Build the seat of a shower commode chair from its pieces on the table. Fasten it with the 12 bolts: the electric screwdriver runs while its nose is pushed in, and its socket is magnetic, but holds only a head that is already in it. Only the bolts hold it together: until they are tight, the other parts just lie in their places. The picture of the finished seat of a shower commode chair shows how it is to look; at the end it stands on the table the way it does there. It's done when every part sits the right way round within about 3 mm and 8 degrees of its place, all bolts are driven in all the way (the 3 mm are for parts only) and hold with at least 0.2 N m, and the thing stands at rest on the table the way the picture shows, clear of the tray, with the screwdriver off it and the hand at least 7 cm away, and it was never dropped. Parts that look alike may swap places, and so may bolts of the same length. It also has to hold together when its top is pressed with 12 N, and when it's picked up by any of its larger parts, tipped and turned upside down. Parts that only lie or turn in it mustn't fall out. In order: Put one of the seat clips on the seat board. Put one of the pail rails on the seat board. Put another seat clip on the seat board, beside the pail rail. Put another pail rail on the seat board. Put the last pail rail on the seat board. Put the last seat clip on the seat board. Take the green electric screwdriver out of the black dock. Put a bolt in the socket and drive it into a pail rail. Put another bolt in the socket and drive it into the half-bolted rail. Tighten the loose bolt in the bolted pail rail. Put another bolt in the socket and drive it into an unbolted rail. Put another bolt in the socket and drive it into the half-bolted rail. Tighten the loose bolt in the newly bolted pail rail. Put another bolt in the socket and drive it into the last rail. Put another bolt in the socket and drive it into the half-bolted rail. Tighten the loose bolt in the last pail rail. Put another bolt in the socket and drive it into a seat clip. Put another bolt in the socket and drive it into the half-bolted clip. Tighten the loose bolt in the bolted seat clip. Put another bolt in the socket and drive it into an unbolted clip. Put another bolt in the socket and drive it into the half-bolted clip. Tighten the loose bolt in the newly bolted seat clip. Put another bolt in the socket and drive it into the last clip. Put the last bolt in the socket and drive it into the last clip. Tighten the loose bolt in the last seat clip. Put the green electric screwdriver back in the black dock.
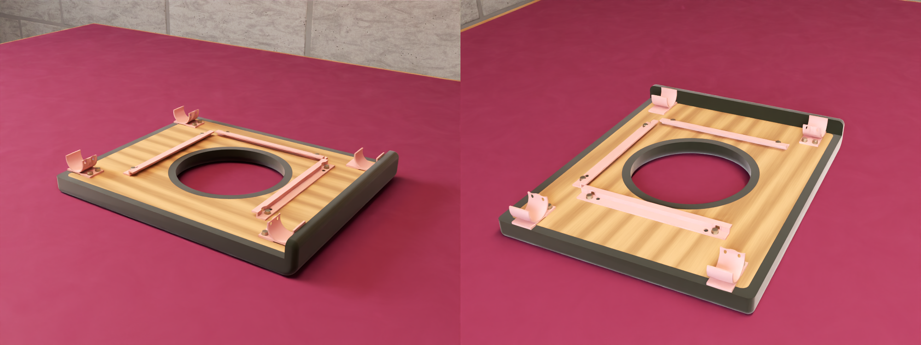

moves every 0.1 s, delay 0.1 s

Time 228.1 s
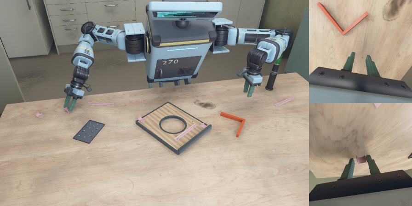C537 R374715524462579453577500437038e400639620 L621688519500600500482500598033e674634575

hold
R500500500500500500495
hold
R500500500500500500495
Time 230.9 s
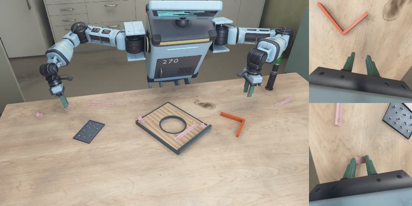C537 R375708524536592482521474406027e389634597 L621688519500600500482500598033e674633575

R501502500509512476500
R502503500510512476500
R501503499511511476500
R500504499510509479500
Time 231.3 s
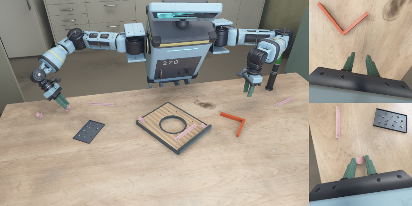C537 R375709524567573486493488401027e387639584 L621688519500600500482500598033e674634575

R499505499508507483500
R499506500506504489500
R500507500504502494500
R500508500
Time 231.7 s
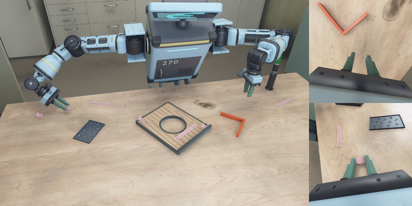C537 R375711523578561487485499401027e386643573 L621688519500600500482500598033e674634575

R500508501
R499506501
R499503500500500500531
hold
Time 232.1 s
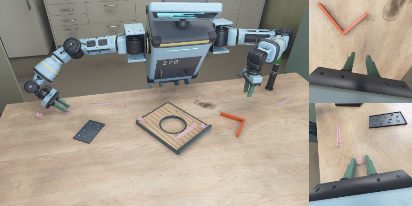C537 R375714523579560487484500401027e387643570 L621688519500600500482500598033e674634575

hold
hold
hold
hold
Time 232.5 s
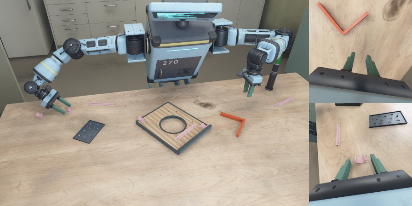C537 R375714523579560487484500401058e386644570 L621688519500600500482500598033e674634575

hold
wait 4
R498495500
R494489501500500500495
R491486501501501500500
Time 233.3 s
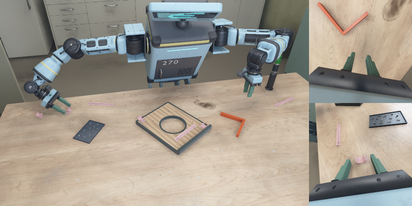C537 R374713523579560487484499401058e386643571 L621688519500600500482500598033e674634575

R491487501504503502495
R495491501510508505495
R499497500517513509500
R502500500521518512496
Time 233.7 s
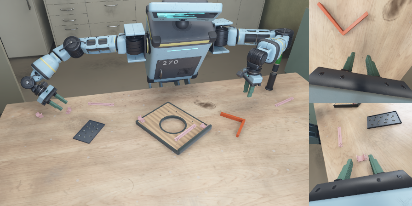C537 R371708524574566487476509403048e386640576 L621688519500600500482500598033e674634575

R503502499521521513500
R503502499521523514500
R503502499520525514500e503482519
R503501499518526515500
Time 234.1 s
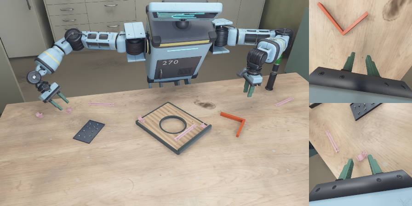C537 R372709523556583491444529423044e387632585 L621688519500600500482500598033e674634575

R503501499516526515500
R502502500515527515500
R502502499513529515500
R502501498511529515500e505481502
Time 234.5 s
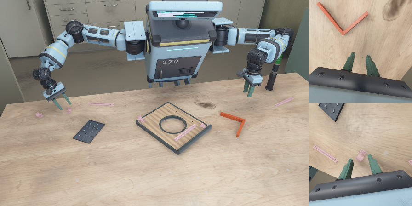C537 R373710523532594494413527459044e389623588 L621688519500600500482500598033e674634575

R502500498509529516500 L500500500
R502499499507527515500
R502499499505525513500
R502501499503519510500
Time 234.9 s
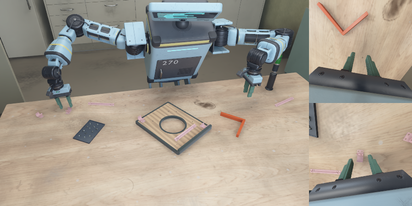C537 R374710522508600497400508500044e391615587 L621688519500600500482500598033e674634575

R501501500502512506500e501496498
R500500501501506503500
hold
hold
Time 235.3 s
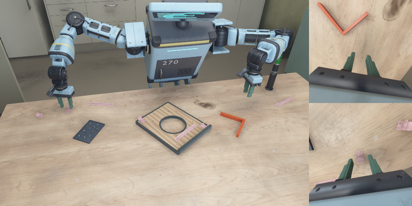C537 R375710522500600499401500516044e391613586 L621688519500600500482500598033e674634575

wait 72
R500501500
R501506499
R502511498
R501513499
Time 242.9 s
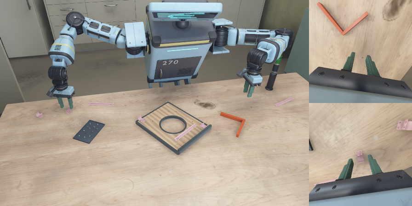C537 R375711522500600499401500516044e391614585 L621688519500600500482500598033e674634575

R500512500
R500511500
R501510500
R501507500
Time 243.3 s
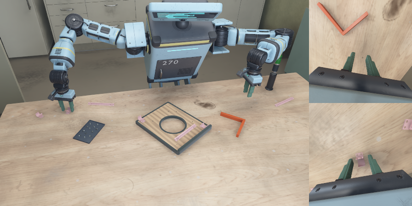C537 R375717522500600499401500516044e390616583 L621688519500600500482500598033e674634575

hold
hold
R500500500500500500494
hold
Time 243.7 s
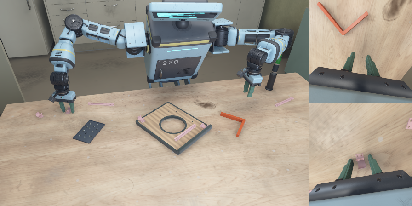C537 R376718522500600499401500516042e390616583 L621688519500600500482500598033e674634575

R500500500500500500494
R500500500500500500494
R500500500500500500494
R500500500500500500494
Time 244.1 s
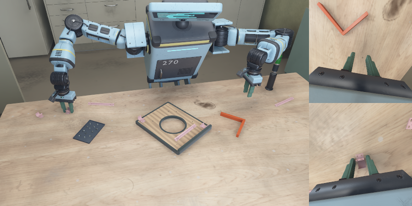C537 R375718522500600499401500516030e390616583 L621688519500600500482500598033e674634575

R500500500500500500494
R500500500500500500494
R500500500500500500494
R500500500500500500494
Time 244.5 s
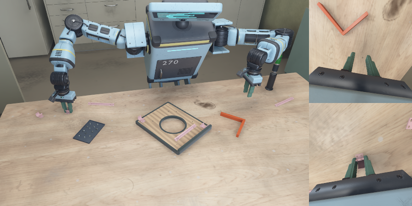C537 R376718522500600499401500516021e390616583 L621688519500600500482500598033e674634575

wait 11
R500498500
R500493500
R501486500
R501476500
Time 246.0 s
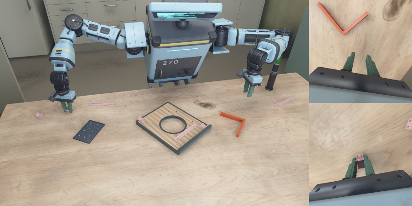C537 R376716522500600499401500516021e391615584 L621688519500600500482500598033e674634575

R501469499500498500500e505491513
R506470497500494500500
R515476493500488499500
R527486486501479500500
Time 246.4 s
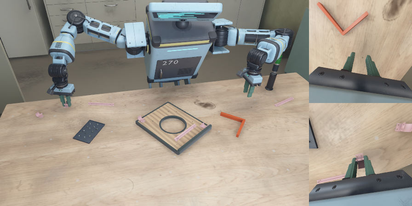C537 R379703520500600499400500506021e392611588 L621688519500600500482500598033e674634575

R537495480501470500500
R542501478500466500500e494511486
R542501478500465499500
R544500478500465499500
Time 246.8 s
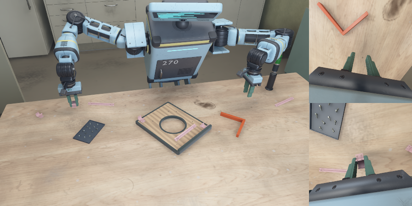C537 R394701513500600499406500466021e390614582 L621688519500600500482500598033e674634575

R546499478500465500500
R545499478500465500500
R544499478500465500500
R544501477500465500500
